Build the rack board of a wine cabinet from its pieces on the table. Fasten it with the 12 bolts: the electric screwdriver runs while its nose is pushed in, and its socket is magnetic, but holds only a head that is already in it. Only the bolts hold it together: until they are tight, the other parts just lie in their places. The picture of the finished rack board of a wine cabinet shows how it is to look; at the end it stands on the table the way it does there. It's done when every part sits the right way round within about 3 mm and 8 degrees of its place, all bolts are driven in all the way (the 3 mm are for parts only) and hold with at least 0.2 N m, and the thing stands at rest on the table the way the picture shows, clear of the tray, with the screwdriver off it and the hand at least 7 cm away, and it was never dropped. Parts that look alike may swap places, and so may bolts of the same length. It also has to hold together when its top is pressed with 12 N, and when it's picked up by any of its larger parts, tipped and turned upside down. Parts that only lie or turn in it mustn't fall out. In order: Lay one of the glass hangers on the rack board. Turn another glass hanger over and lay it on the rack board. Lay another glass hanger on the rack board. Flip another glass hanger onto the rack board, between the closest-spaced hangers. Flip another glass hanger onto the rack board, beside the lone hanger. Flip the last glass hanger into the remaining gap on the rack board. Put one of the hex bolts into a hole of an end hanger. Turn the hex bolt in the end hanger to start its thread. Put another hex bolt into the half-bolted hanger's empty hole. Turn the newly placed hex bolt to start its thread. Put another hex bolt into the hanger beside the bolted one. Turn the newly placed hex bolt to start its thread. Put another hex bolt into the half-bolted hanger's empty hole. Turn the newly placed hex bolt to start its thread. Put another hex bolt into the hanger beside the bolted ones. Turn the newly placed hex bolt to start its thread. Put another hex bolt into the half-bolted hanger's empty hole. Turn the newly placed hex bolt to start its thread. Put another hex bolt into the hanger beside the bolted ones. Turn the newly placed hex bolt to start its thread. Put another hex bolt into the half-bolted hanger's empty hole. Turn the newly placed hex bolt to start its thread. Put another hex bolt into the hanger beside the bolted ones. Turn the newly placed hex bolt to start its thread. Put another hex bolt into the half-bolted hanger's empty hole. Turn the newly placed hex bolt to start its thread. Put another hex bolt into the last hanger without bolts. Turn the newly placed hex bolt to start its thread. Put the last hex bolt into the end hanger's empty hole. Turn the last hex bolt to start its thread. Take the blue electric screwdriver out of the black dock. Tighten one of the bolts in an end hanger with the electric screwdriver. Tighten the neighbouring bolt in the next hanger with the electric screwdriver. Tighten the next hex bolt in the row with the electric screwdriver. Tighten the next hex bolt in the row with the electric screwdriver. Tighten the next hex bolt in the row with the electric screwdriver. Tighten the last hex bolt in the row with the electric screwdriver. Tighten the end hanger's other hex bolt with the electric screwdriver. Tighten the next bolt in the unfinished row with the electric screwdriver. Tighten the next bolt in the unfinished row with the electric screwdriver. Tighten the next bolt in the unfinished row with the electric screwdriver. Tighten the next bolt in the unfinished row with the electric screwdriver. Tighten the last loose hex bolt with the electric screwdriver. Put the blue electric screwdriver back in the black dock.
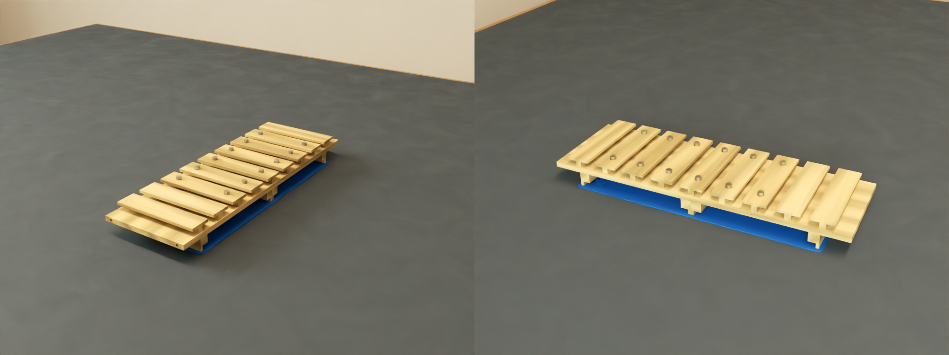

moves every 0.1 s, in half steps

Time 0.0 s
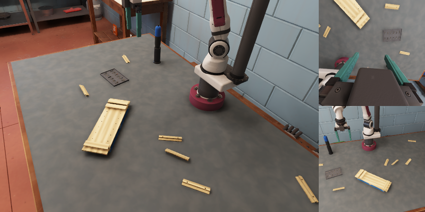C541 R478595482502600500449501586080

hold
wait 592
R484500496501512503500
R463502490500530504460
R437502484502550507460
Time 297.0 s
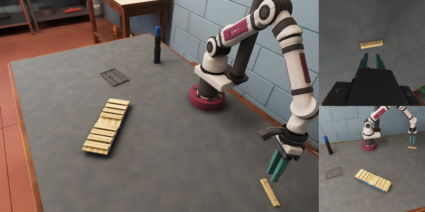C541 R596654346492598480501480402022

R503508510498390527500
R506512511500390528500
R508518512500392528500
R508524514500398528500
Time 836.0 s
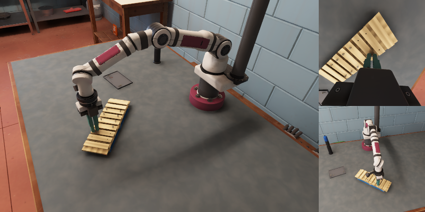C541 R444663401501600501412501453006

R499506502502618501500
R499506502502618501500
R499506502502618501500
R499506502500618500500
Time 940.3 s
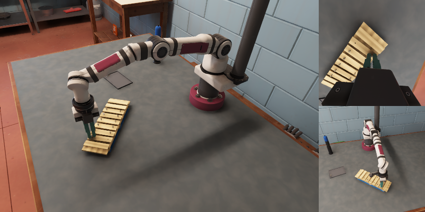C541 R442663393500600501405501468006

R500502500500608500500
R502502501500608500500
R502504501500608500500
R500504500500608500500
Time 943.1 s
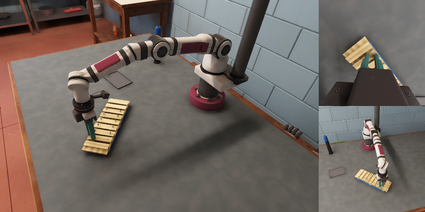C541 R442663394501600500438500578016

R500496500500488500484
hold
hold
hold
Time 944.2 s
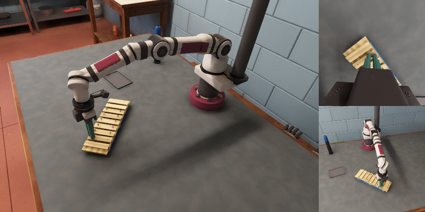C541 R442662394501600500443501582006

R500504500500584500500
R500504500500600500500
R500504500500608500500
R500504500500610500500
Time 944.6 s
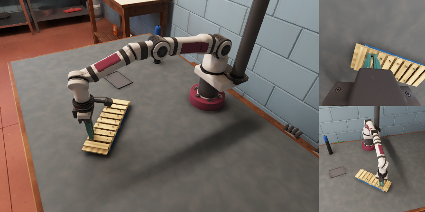C541 R442662394501600499504501600006

R499504502500610500500
R499506502500610500500
R500506500500610500500
R500504500500610500500
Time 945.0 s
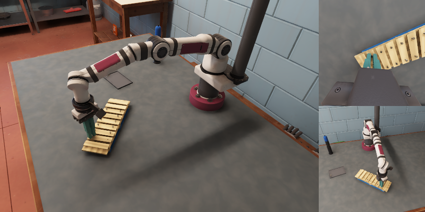C541 R442662395500600499573500569006

R500504500500610500500
R500504500500610500500
R500504500499610502500
R500504500499612502500
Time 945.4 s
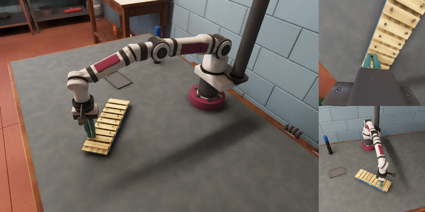C541 R443663394499600499600501499006

R500504500500610500500
R498504499500610500500
R498504499500610500500
R500504500500606500500
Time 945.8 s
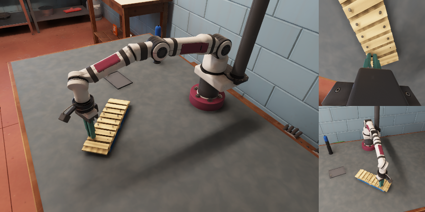C541 R443663394499600500571501429006

R500504500500590500500
R500504500502568501515
R500502500502536501510
hold
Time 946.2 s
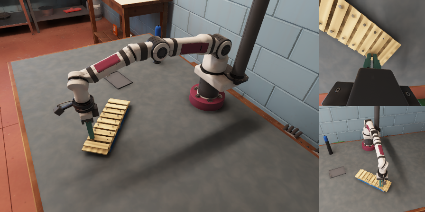C541 R443663394498600501530501405006

R500502500500502500500
hold
hold
hold
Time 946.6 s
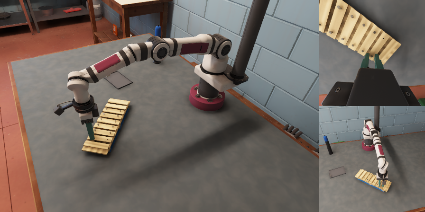C541 R443663394499600501529501404016

hold
hold
hold
hold
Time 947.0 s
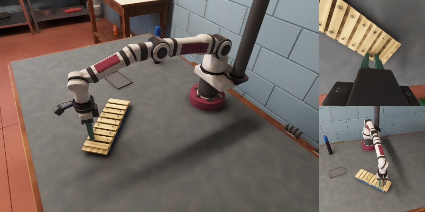C541 R443663394498600501529501404016

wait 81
R500498500
R500490500
R499482502
R494474510500494500500
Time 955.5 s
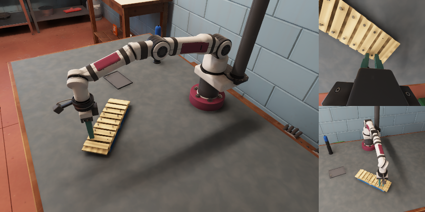C541 R443661394498600501529501404016

R487472523500482500500
R478478545501464503500
R469484570503444503495
R462488588503428503500
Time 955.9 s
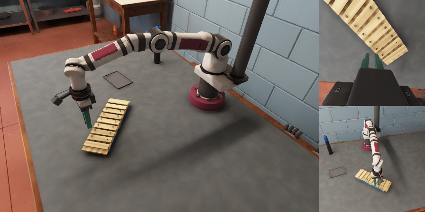C541 R437656405497600501557503418014

R460490598504418501500
R465492602506414502500
R469492602506412502500
R475496604507412503500
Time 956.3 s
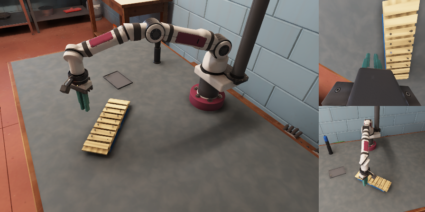C541 R430655426495600501594505465011

R478500607508412501500
R482502609509412499500
R489500607509410499500
R495500607509408499500
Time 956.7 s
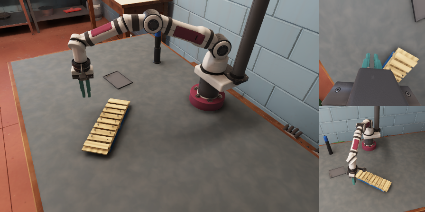C541 R427655448493600502596506528011

R498500611511408498500
R502500612511410498500
R505500609512410496500
R512500608512408496500
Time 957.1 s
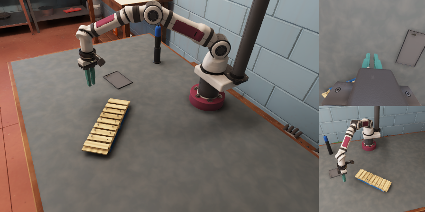C541 R427655471493600505560501580011

R519500608512406496500
R526504606513406494500
R529508603516406493500
R534512601516406493500
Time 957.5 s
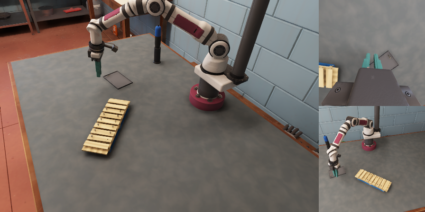C541 R432656493492599508497492600011

R534516601514408492500
R533520588512418492500
R530526572512430492500
R524528550510450495500
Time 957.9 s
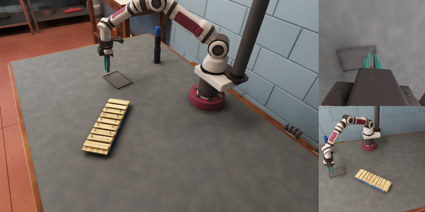C541 R438660509491599511445486582011

R514530531508468497500
R505528515503484497500
R500524506503492499500
R499516502
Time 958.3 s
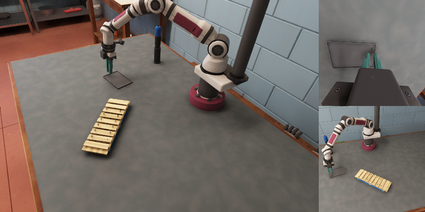C541 R439666512491599512436485575011

hold
hold
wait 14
R500504500
R499510502500498500500
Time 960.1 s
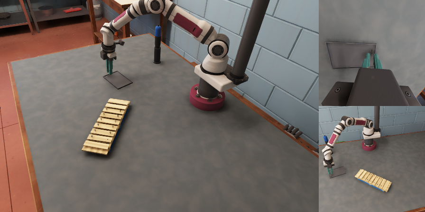C541 R439666512491599513436485575011

R499514504500496500500
R499516504500496500500
R499514502
R498510499
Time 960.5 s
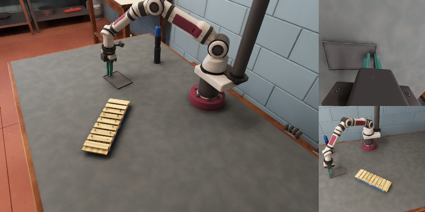C541 R439669513491599512434485574011

R498506499
R498506499
R500504500
hold
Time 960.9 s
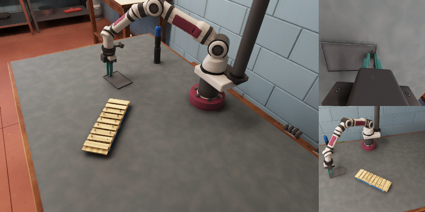C541 R439670513491599512434485574011

R500502500500500500489
hold
hold
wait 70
R500500500
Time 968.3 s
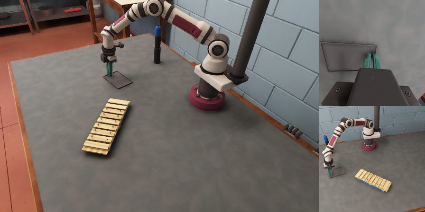C541 R439670513491599512434485574006

R502492501
R502482501
R500466500
R501452492503496499500
